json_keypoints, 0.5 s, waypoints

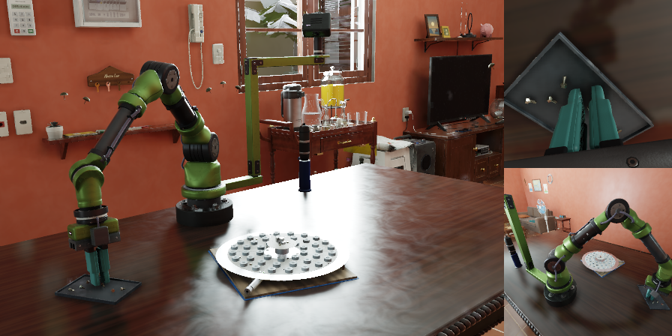R 242 -423 777, 14 -2 -99, 2 100 -2, 10. Camera 1256 -786 1228, -77 60 -21, 62 79 -3
{"arm": {"points": [226.1, -420.5, 896.3, 242.1, -437.9, 777.7, 242.9, -407.8, 777.2]}}

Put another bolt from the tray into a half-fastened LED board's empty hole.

{"arm": {"points": [225.5, -421.3, 895.7, 241.5, -433.7, 777.0, 242.3, -413.6, 776.7]}}
